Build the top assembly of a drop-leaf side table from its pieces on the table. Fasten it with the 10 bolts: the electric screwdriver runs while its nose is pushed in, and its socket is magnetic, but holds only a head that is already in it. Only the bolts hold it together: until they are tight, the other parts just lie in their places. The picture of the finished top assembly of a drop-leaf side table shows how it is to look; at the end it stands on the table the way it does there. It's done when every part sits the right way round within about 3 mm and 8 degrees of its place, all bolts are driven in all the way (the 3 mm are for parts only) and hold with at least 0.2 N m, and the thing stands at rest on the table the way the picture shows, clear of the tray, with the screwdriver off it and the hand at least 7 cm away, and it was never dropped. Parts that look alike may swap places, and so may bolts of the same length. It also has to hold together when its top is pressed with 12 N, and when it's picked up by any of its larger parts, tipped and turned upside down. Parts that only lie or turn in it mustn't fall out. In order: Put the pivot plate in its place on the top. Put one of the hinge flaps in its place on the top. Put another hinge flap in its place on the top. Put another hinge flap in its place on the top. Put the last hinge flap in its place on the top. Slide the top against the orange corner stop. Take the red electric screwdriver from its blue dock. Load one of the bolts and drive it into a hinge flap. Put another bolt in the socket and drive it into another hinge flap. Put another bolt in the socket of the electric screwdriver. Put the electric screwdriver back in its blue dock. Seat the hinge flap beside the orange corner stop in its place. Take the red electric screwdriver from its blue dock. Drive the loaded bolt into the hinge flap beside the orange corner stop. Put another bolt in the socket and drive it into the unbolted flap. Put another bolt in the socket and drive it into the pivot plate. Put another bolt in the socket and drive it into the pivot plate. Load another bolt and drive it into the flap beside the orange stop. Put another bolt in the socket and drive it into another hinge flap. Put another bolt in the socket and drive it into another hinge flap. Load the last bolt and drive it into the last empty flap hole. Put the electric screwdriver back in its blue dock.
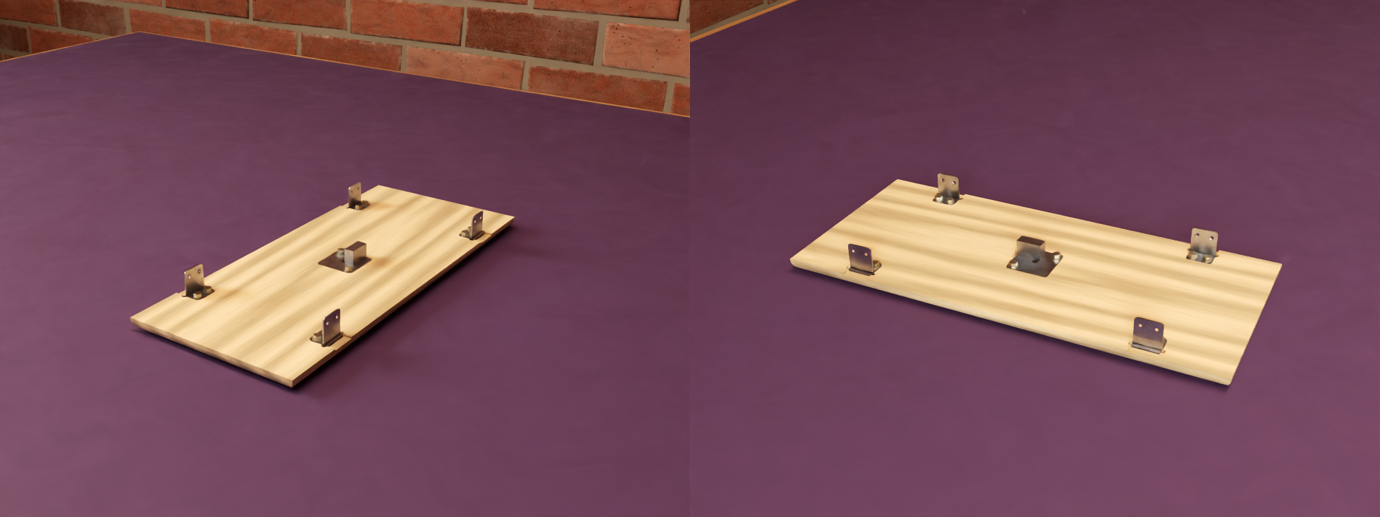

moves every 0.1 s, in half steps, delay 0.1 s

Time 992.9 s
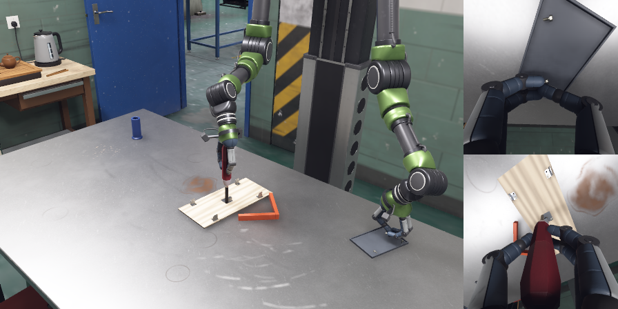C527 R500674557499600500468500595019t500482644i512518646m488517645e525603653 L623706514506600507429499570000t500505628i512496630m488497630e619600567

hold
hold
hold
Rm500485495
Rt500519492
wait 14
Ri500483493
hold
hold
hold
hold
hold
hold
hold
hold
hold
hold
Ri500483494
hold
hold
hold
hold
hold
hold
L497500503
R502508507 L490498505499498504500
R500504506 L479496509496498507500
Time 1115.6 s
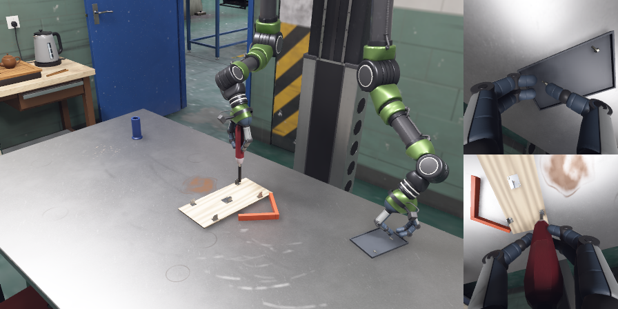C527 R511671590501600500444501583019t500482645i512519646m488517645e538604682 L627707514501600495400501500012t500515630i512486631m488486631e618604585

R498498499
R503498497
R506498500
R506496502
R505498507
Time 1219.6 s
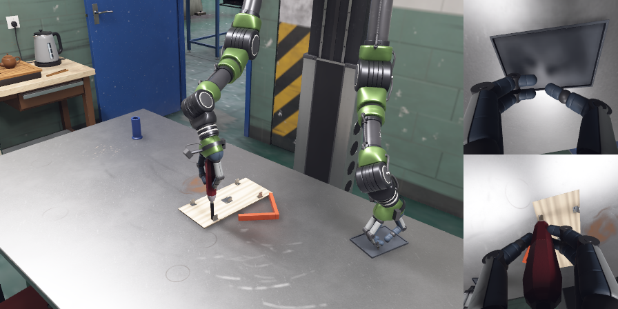C527 R489674533501600502445499583019t500482645i512518646m488517645e511591623 L615707506500600495596502528011t500515629i512486631m488486631e610603574

hold
hold
hold
hold
hold
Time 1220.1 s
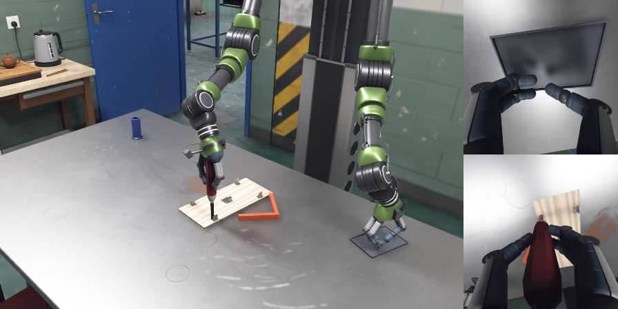C527 R489674534501600502444499583019t500482645i512518646m488518645e511591623 L615707506500600495596502528011t500515629i512486631m488486631e610603574

hold
Ri500483494
hold
hold
hold
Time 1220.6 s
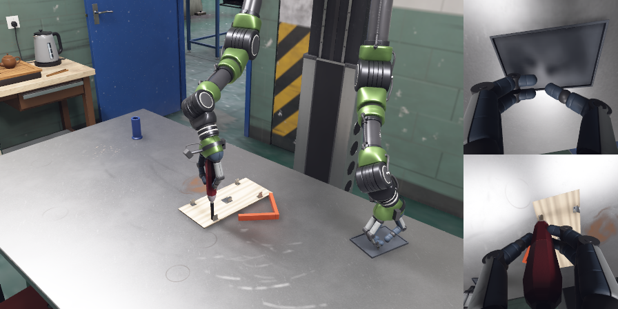C527 R489674533501600502445499583019t500482645i512518646m488517645e511591623 L615707506500600495596502528011t500515629i512486631m488486631e610603574

hold
Rm500485495
hold
hold
hold
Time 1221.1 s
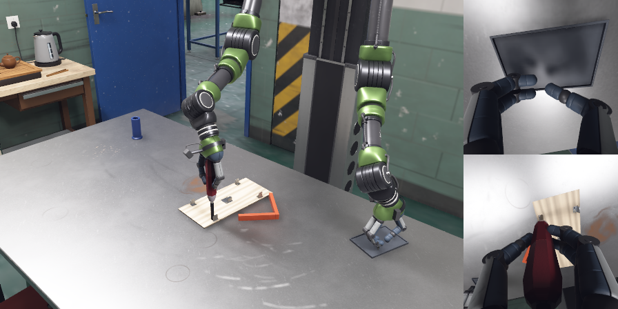C527 R489674533501600502445499583019t500482645i512518646m488517645e511591623 L615707506500600495596502528011t500515629i512486631m488486631e610603574

hold
hold
hold
hold
hold
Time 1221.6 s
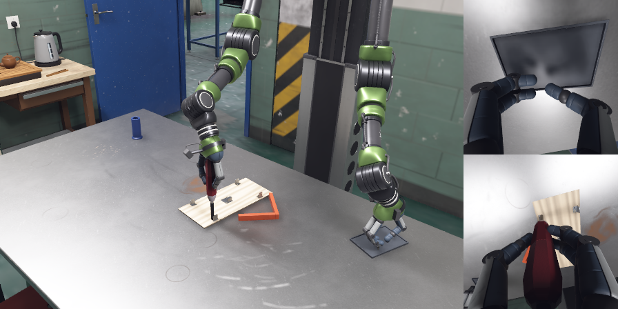C527 R489674533501600502445499583019t500482645i512518646m488517645e511591623 L615707506500600495596502528011t500515629i512486631m488486631e610603574

hold
hold
hold
hold
hold
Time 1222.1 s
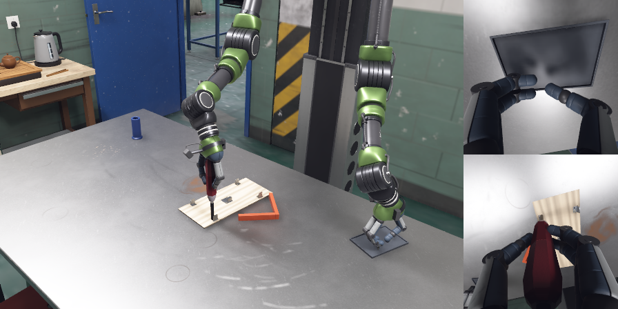C527 R489674533501600502445499583019t500482645i512518646m488517645e511591623 L615707506500600495596502528011t500515629i512486631m488486631e610603574

hold
hold
hold
hold
hold
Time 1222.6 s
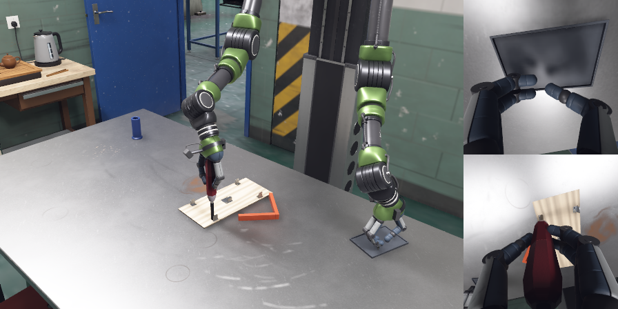C527 R489674533501600502445499583019t500482645i512518646m488517645e511591623 L615707506500600495596502528011t500515629i512486631m488486631e610603574

hold
hold
hold
hold
hold
